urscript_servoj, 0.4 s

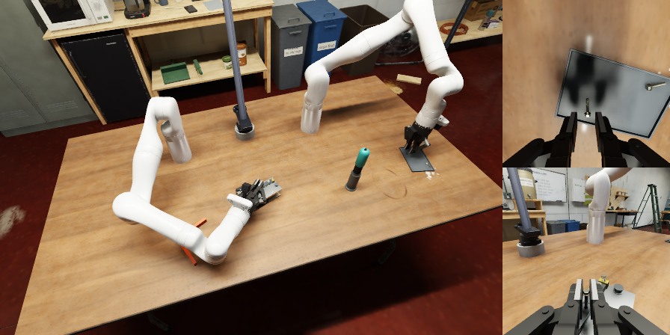R joints -21 104 -83 70 18 86 102, 404 -43 96, -75 65 -13, 66 75 1, 8. L joints -81 56 -56 101 56 56 90, 369 676 47, 0 0 -100, 100 3 0, 22. Camera 1001 -186 923, -64 13 -76, 26 96 -5
servoj([-0.3651, 1.8121, -1.4424, 1.2265, 0.3097, 1.4979, 1.7750]) # right
rq_move(231) # right
servoj([-1.4154, 0.9737, -0.9802, 1.7591, 0.9745, 0.9786, 1.5670]) # left
rq_move(188) # left

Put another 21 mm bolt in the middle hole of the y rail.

servoj([-0.3641, 1.8159, -1.4401, 1.2229, 0.3128, 1.4989, 1.7801]) # right
rq_move(255) # right
